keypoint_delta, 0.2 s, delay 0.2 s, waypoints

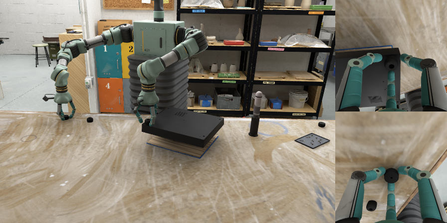R -570 624 1443, 0 100 0, 23 0 97, 34, tips 0 -23 147, 23 13 146, -22 13 147. L -83 522 1173, -2 100 3, -100 -2 5, 48, tips 0 32 147, 28 -16 147, -28 -16 146. Base. Camera 641, 0 38 93, 100 -1 0

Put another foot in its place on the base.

R499500500506499518498499482t500509496i490494497m511494496 L500489501504501497495500498t500500500i500500500m500500500 B500500500
